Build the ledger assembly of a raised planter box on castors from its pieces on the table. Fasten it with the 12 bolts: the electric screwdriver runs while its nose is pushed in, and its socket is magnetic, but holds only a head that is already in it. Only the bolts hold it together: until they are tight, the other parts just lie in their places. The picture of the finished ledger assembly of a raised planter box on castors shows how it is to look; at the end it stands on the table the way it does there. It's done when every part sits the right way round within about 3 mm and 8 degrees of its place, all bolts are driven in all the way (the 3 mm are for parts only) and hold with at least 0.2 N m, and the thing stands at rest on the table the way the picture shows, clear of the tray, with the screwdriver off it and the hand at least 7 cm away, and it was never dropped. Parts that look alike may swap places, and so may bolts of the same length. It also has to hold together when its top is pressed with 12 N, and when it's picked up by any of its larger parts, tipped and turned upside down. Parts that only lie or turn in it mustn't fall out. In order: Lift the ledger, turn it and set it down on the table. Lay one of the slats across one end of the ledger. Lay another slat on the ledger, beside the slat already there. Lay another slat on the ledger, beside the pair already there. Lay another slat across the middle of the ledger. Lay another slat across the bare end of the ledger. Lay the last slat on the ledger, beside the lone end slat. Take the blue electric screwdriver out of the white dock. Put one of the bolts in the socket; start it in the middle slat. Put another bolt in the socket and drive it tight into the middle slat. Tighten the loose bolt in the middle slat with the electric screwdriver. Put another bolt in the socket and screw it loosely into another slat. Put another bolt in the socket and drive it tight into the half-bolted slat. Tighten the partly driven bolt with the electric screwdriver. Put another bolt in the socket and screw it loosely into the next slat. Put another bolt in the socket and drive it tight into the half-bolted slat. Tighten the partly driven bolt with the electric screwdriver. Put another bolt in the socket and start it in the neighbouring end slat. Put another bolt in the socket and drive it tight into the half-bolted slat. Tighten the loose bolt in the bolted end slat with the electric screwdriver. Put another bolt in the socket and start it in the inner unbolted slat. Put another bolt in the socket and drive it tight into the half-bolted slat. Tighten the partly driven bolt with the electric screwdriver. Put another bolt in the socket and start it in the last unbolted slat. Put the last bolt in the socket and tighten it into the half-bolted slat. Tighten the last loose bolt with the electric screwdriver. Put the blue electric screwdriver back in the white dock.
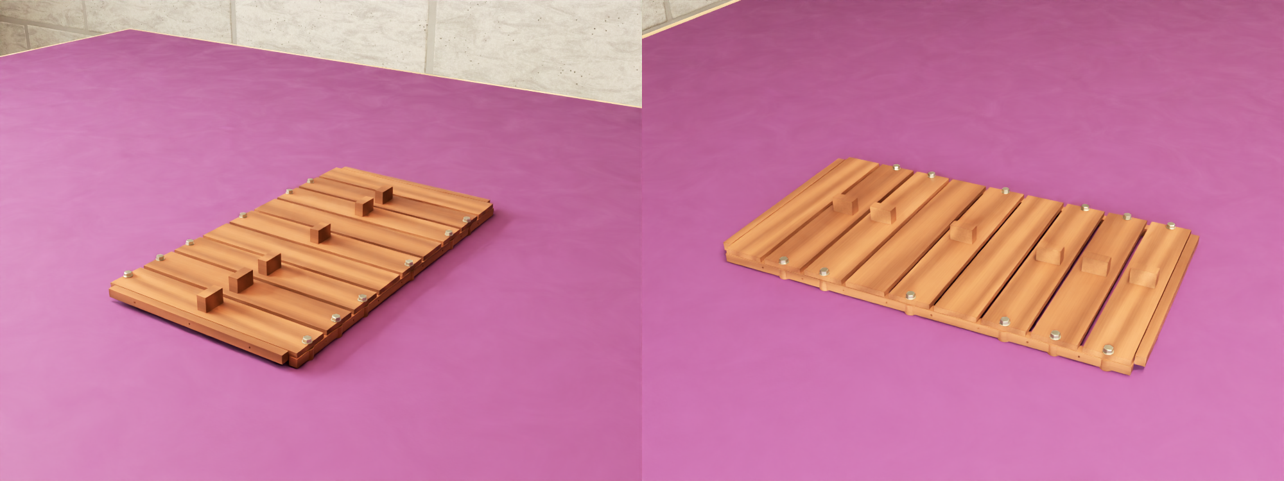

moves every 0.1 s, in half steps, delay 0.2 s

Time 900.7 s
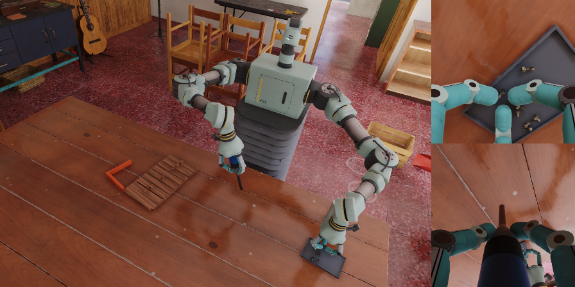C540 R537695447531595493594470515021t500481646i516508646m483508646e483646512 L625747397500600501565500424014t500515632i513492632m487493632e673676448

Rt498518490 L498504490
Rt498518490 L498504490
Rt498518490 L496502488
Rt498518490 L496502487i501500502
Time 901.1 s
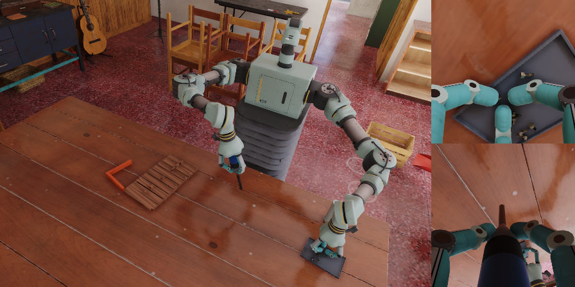C540 R536695447531595493594470515021t500481646i516508646m483508646e483646512 L625750396500600500568500427013t500515632i512493631m487493632e672678448

Rt498518490 L494500487
Rt498518490 L492500489i502500502
Rt498518490 L490498491
Rt498518490 L491496493i501500502
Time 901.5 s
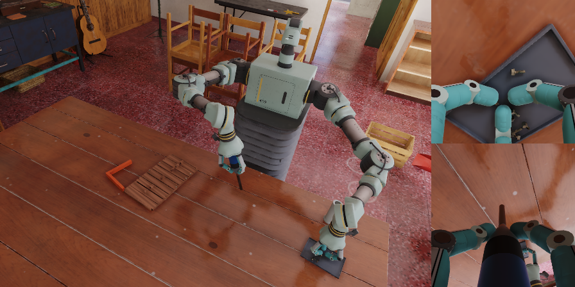C540 R536695447531595493594470515021t500481646i516508646m483508646e483646512 L624750393500600500568500427013t500515632i512492632m487493632e669678447

Rt498518490 L493492495
Rt498518490i473488482 L491480497
Rt498518490 L486460498i500499501
Rt498518490m529485479 L477448498i499499499
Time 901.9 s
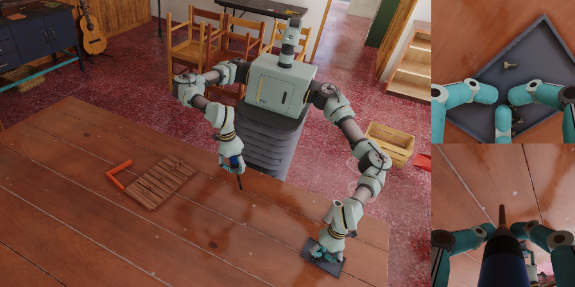C540 R537695447531595493594470515021t500481646i516508646m483508646e483646512 L623750392500600500568500427014t500515632i514493633m487493632e667678446

Rt498518490 L475446498
Rt498518490 L480462499
Rt498518490 L488476500i500500499
Rt498518490
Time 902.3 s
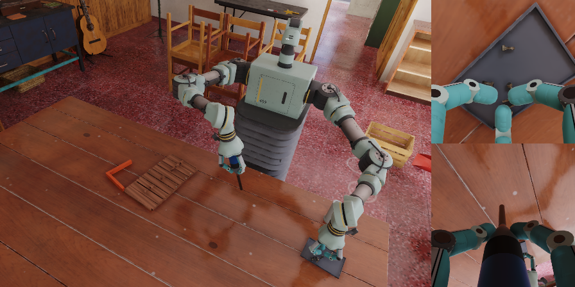C540 R536695447531595493594470515021t500482646i516508646m482508646e483646512 L620743391500600500568500426014t500515632i513492633m487493632e665674445

Rt498518490
Rt498518490
Rt498518490
Rt498518490
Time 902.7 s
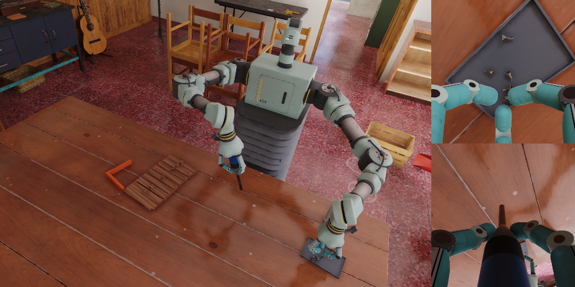C540 R537695447531595493594470515021t500482646i516508646m482508646e483646512 L618741390500600500568500426014t500515632i513492632m487493632e664673444

Rt498518490m530486479
Rt498518490
Rt498518490
Rt498518490
Rt498518490
Rt498518490
Rt498518490
Rt498518490
Rt498518490
Rt498518490
Rt498518490
Rt498518490
Rt498518490
Rt498518490
Rt498518490
Rt498518490
Rt498518490
Rt498518490
Rt498518490i473487481
Rt498518490
Rt498518490
Rt498518490
Rt498518490
Rt498518490
Rt498518490
Rt498518490
Rt498518490
Rt498518490
Rt498518490
Rt498518490
Rt498518490
Rt498518490
Rt498518490
Rt498518490
Rt498518490
Rt498518490
Rt498518490
Rt498518490
Rt498518490
Rt498518490
Rt498518490
Rt498518490
Rt498518490
Rt498518490
Rt498518490
Rt498518490
Rt498518490
Rt498518490
Rt498518490
Rt498518490
Rt498518490
Rt498518490
Rt498518490
Rt498518490
Rt498518490
Rt498518490
Rt498518490
Rt498518490
Rt498518490
Rt498518490
Rt498518490
Rt498518490
Rt498518490
Rt498518490
Rt498518490
Rt498518490
Rt498518490 L499496504500502500500
Rt498518490 L499496506500512500500
Rt498518490 L499496508500526500500
Rt498518490 L502494510500552500500
Rt498518490 L504494513500576500500
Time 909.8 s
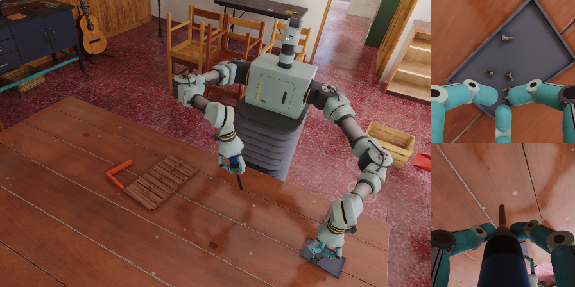C540 R536695447531595493594470515021t500482646i516508646m483508646e483646512 L618741390500600500566500425014t500515632i513492632m487493632e664673444

Rt498518490 L505494517500600500500
Rt498518490 L505494519500616500500
Rt498519490 L505492519500626500500
Rt498519490 L506492521500628500500
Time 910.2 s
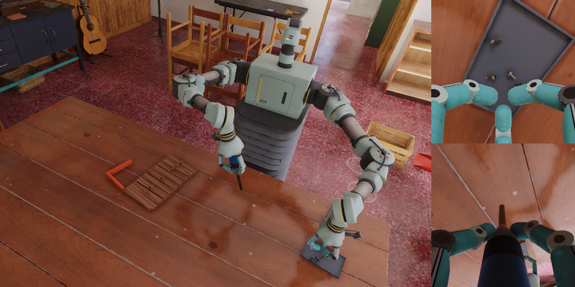C540 R536695447531595493594470515021t500482646i516508646m483508646e483646512 L619741392500600500533500406014t500515632i513492632m487493632e666671444

Rt498518490 L506494521500628500500
Rt498518490 L505498519500622500500
Rt498518490 L505504517500604500500
Rt498518490 L504508513500582500500
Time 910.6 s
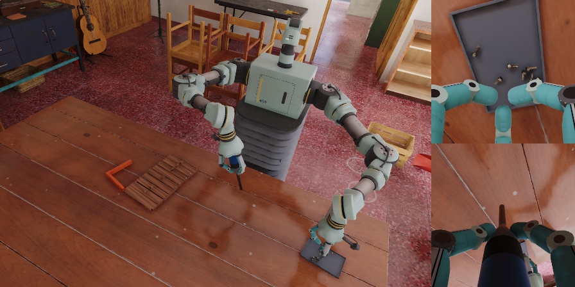C540 R536695447531595493594470515021t500482646i516508646m483508646e483646512 L620740395500600500459500409014t500515632i513492632m487493632e669668445

Rt498518490 L502512512500554500500
Rt498519490 L501512508500532500500
Rt498519490
Rt498518490
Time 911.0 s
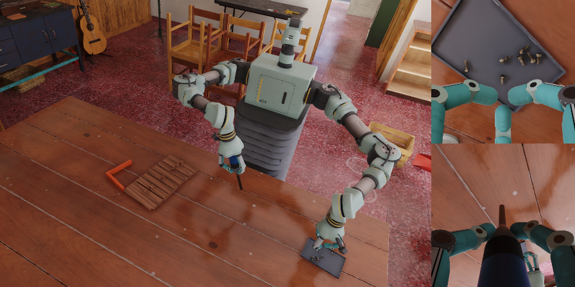C540 R536695447531595493594470515021t500482646i516508646m483508646e483646512 L621742397500600500418500443014t500515632i513492632m487493632e670667445

Rt498518490
Rt498518490
Rt498519490
Rt498519490
Rt498518490
Rt498518490
Rt498518490
Rt498519490
Rt498519490
Rt498518490
Rt498518490
Rt498518490
Rt498519490
Rt498519490
Rt498518490
Rt498518490
Rt498518490
Rt498519490
Rt498519490
Rt498518490
Rt498518490
Rt498518490
Rt498519490
Rt498519490
Rt498518490
Rt498518490
Rt498519490
Rt498519490
Rt498518490
Rt498518490
Rt498519490
Rt498519490
Rt498518490
Rt498518490
Rt498519490
Rt498519490
Rt498518490
Rt498518490
Rt498519490
Rt498519490
Rt498519490
Rt498518490
Rt498518490
Rt498519490
Rt498519490
Rt498519490
Rt498518490
Rt498518490
Rt498519490
Rt498519490
Rt498519490
Rt498518490
Rt498518490
Rt498519490
Rt498519490
Rt498519490
Rt498518490
Rt498518490
Rt498519490
Rt498519490
Rt498519490
Rt498518490 L500498502
Rt498518490 L500506502
Rt498519490 L502518502
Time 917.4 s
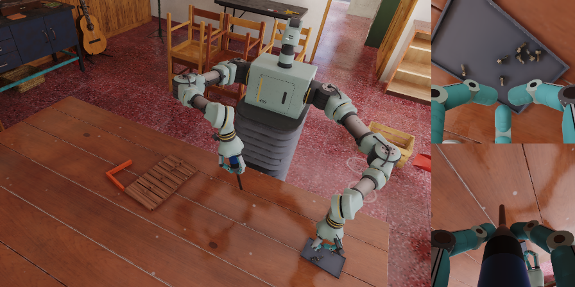C540 R536695447531595493594470515021t500482646i516508646m483508646e483646512 L621743397500600500415500447014t500515632i513492632m487493632e671668445

Rt498519490 L503528504
Rt498519490 L503532504
Rt498518490 L501528504
Rt498518490 L498522502
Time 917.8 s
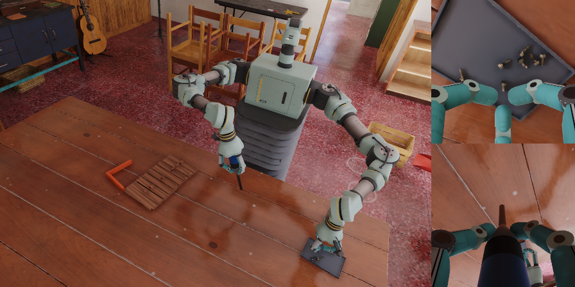C540 R536695447531595493594470515021t500482646i516508646m483508646e483646512 L621747397500600500415500447014t500515632i513492632m487493632e670669445

Rt498519490 L498514502
Rt498519490 L500508502
Rt498519490 L501508504
Rt498519490 Lt500501501m499499501
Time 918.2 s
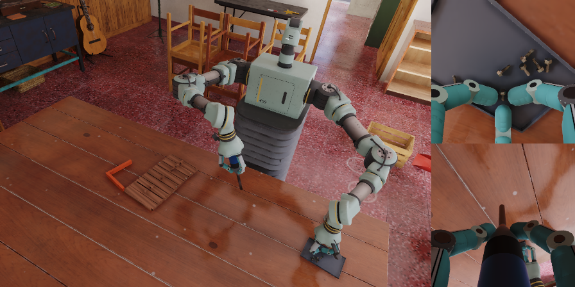C540 R536695447531595493594470515021t500482646i516508646m483508646e483646512 L621750397500600500415500447013t500515632i513492632m488493632e669672445

Rt498519490 Lt500498501i498502501m501500501
Rt498519490m529486480 Lt500499500i499502500m501501500
Rt498519490 Lt500497499i496503498m504502498
Rt498518490 Lt500496498i494504496m506504496
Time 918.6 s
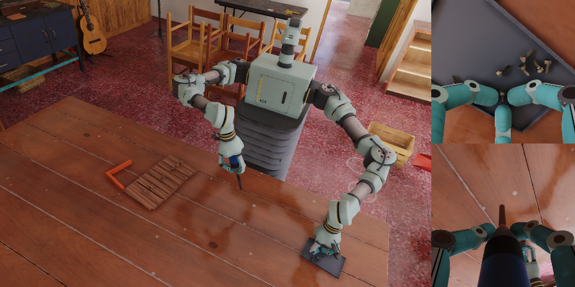C540 R536695447531595493594470515021t500482646i516508646m483508646e483646512 L621750397500600500415500447011t500513632i512493632m488493631e669672445

Rt498518490m530485479 Li495503497
Rt498519490 Lt500497499m505503498
Rt498519490 Li497502499
Rt498519490 Lm503501501
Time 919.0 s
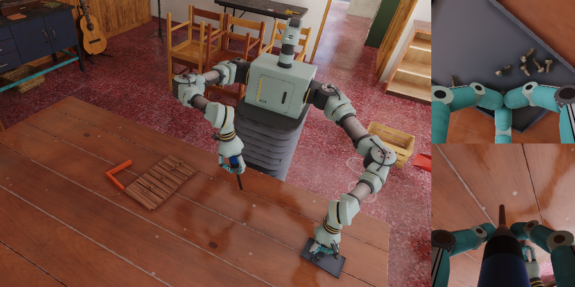C540 R536695447531595493594470515021t500482646i516508646m483508646e483646512 L621751397500600500415500447002t500510630i507495629m492496628e669672445

Rt498519490m529486480 Lt500498500m503501500
Rt498519490 Lt500500501i499501500m501500501
Rt498519490 Lt500499501
Rt498519490m530486479 Lm502501500
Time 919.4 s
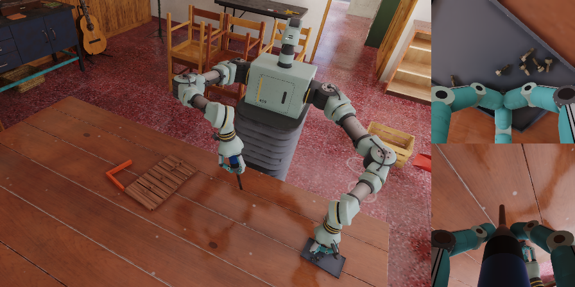C540 R536695447531595493594470515021t500482646i516508646m483508646e483646512 L621751397500600501415500447000t500509630i507496630m493496629e669672445

Rt498518490 Lt500499500
Rt498518490
Rt498519490
Rt498519490
Rt498519490
Rt498518490m529486480
Rt498518490
Rt498519490
Rt498519490m530485479
Rt498519490
Rt498519490
Rt498519490m529486480 Lm503502499
Rt498519490
Rt498519490
Rt498519490m530485479 L504502501
Rt498519490 L504500501
Rt498519490 L504490501
Rt498519490m529486480 L503478504t500499500i498501499
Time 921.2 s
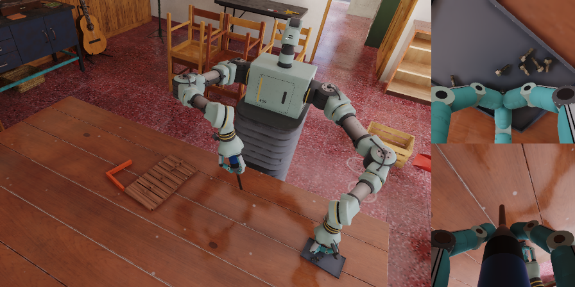C540 R536695447531595493594470515021t500482646i516508646m483508646e483646512 L621751397500600500415500447000t500508630i507496630m493496630e669672445

Rt498519490 L497462507498504502500
R499494506t498519490 L488450512501510506500m502501500
Rt498519490m530486479 L471446521502522514500
Rt498519490 L455452532504536522500t500498499
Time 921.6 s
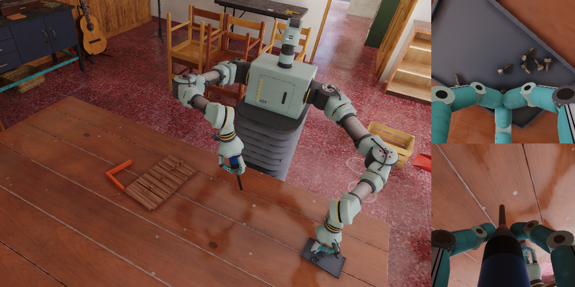C540 R537695447531595493594470515021t500482646i516508646m483508646e483646512 L621748397500600500415500448000t500509631i507496631m494497630e670670446

Rt498518490 L436464545503552532500i497502498m502501499
Rt498518490m529486480 L422476555503564540500
Rt498519490 L411486565500572547500
Rt498519490 L406492568494574550500
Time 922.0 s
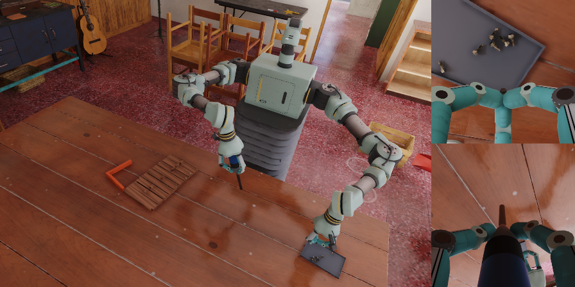C540 R536695447531595493594470515021t500482646i516508646m483508646e482646512 L614741401489599502407491464000t500508631i507496631m494497631e673668446

Rt498519490m530485479 L404494567488574553500
R501498504t498519490 L402496567485572555500
R500502502t498519490 L402496567481568556500
R502506502t498519490m529486480 L404496567475566559500
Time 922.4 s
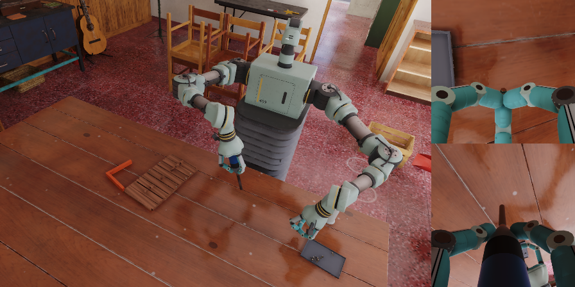C540 R536695447531595493594470515021t500482646i516508646m483508646e482646512 L598739412465593510407464506000t500508631i507496631m494497631e675672448

R502508502t498519490 L403494565469562560500
R503508504t498519490 L404494567465560560500
R503506504t498519490m530486479 L402494567461556561500
Rt498519490 L404494567459552561500
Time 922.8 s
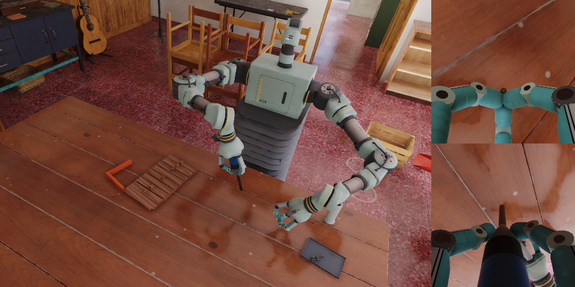C540 R537696447531595493594470515021t500482646i516508646m483508646e483647512 L580738423441579518434440546000t500508631i507496631m494497631e675680450

R501500504t498519490 L405494564457546562500
Rt498518490m529486480 L407492562457540560500
Rt498519490 L416490556462532551500
Rt498519490 L429488546470522539500
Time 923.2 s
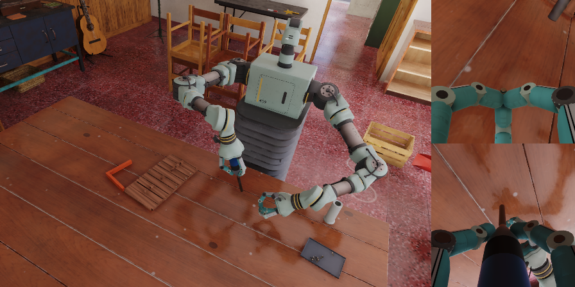C540 R537698447531595493594470515021t500482646i516508646m483508646e483648512 L563737434423559524477439575000t500508631i507496631m494497631e671692453

Rt498519490m530485479 L447486533480514526500
Rt498518490 L465486522488508514500
Rt498519490 L480488511
Rt498519490m529486480 L491492506498500502500
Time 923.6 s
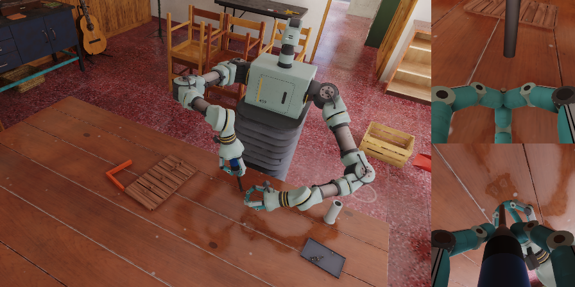C540 R537698447531595493594470515021t500482646i516508646m483508646e483648512 L550735443414542527504452588000t500508631i507496631m494497631e665702456

Rt498519490
Rt498519490
Rt498519490m530486479
Rt498519490
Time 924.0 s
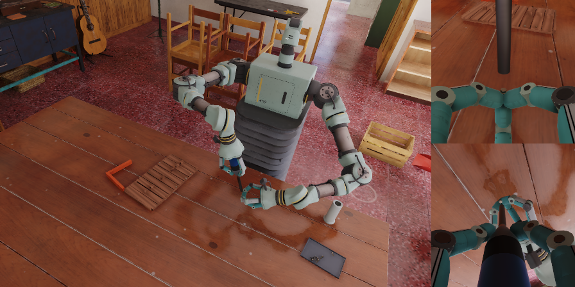C540 R537698447531595493594470515021t500482646i516508646m483508646e483648512 L547734444413540527506454589000t500508631i507496631m494497631e663703456

Rt498519490
Rt498519490m529486480
Rt498519490
Rt498518490
Rt498518490m530486479
Rt498519490
Rt498519490
Rt498519490m529486480
Rt498519490
Rt498519490
Rt498518490m530486479
Rt498518490
Rt498519490
Rt498519490
Rt498519490m529486480
Rt498519490
Rt498519490
Rt498519490m530486479
Rt498518490
Rt498518490
Rt498519490m529486480
Rt498519490
Rt498519490
Rt498519490m530486479
Rt498519490
Rt498519490
Rt498519490m529486480
Rt498519490
Rt498519490
Rt498518490m530486479
Rt498518490
Rt498519490
Rt498519490m529486480
Rt498519490
Rt498519490
Rt498519490m530486479
R500502502t498519490
R502512502t498518490
R502520502t498518490m529486480
R502522502t498519490
R502520502t498519490
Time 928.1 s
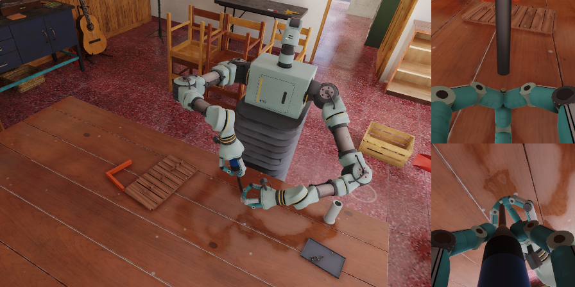C540 R537699447531595493594470515021t500482646i516508646m483508646e483648512 L547734444413540527506454589000t500508631i507496631m494497631e663703456

R504516501t498519490m530485479
R504510501t498519490 L501496504
R502506502498496502500t498519490
R501502504490470504500t498519490
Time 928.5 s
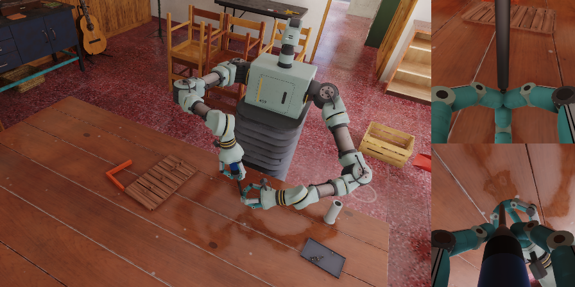C540 R538703447531595493594470515021t500482646i516508646m483508646e483651511 L547734444413540527506454589000t500508631i507496631m494497631e663703456

R501500504479434508500t498518490
R500498502469404509500t498518490m529486480 L498494502
R500496502467396511500t498518490 Lt500498499
R500496502485448505500t498518490m530485479
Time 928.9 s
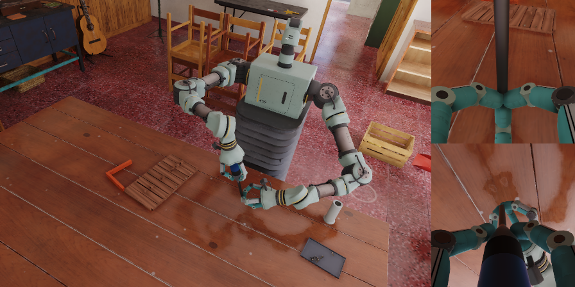C540 R538704446531595493591473530021t500482646i516508646m483508646e483651511 L547734444413541527506454589000t500508631i507496631m494496631e663703456

R501496504506520499500t498518490
R501498506525582492500t498518490 Li497502498
R499498506533606491500t498519490
R499498504535612488500t498519490
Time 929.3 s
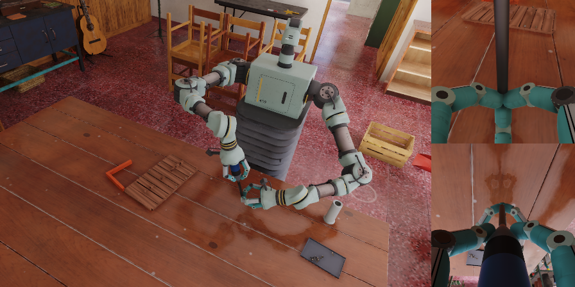C540 R538704446530595493575481563021t500482646i516508646m483508646e484650511 L547734444413540527506454589000t500508631i507496631m493496631e663703456

R500498502535610488500t498519490
R501498504531602489500t498518490m529486480
R501498506527588492500t498518490
R501498506510532496500t498519490m530486479 Lt500498499m503502499
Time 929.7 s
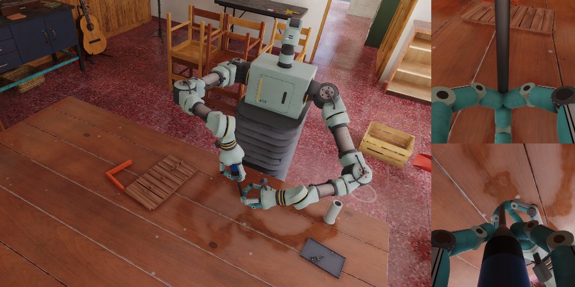C540 R538704447531595493595469501021t500482646i516508646m483508646e483652511 L547734444413540527506454589000t500508631i507496632m493496631e663703456

R498498502490468504500t498518490m529486480
R500496500473414508500t498518490
R500496502467396511500t498518490 Li497502498
R502496502477426508500t498519490m530486479 Lt500497499
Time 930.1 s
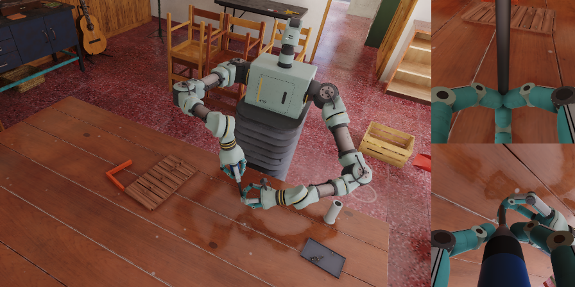C540 R538705447532595492590467472021t500482646i516509646m482508646e483653511 L547734444413540527506454589000t500508632i507496632m494497631e663703456

R501496504492472503500t498519490
R501496504502504500500t498518490 Lm503502498
R499496504t498519490 Li496503498m504502498
Rt498519490m529486480 Li496503497
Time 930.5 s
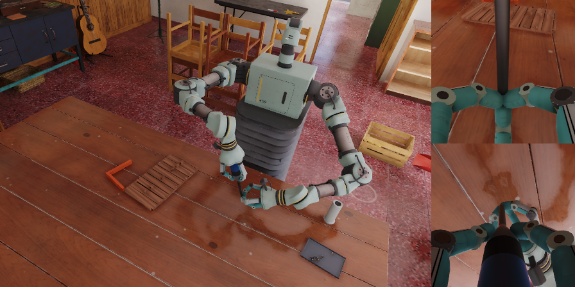C540 R539705446531595493594471520021t500482646i516508646m483508646e484651511 L547734444413540527506454589000t500508632i507495632m494496631e663703456

Rt498519490
R501496504500502500500t498518490m530486479 Lt500497498
Rt498518490
Rt498519490
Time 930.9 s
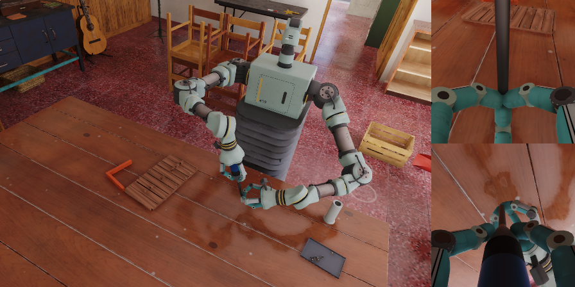C540 R538705446531595493594471516021t500482646i516508646m483508646e484651511 L547734444413540527506454589000t500508632i507496632m494496632e663703456

Rt498519490
Rt498519490
Rt498519490
Rt498518490m529486480
Rt498518490
Rt498519490m530486479
Rt498519490
Rt498519490
Rt498518490
Rt498518490
Rt498519490
Rt498519490
Rt498519490
Rt498518490
Rt498518490
Rt498519490
Rt498519490
Rt498519490
Rt498518490
Rt498518490
Rt498519490
Rt498519490 Lt500499499i499501499m501501499
Rt498519490 Lt500502500i502499500m498499500
Rt498518490 Lt500503500m497499500
Rt498518490 Lt500501500i501500500m499500500
Rt498519490 Lt500501501i501500501m499499501
Rt498519490 Lt500504501i504498501m497498501
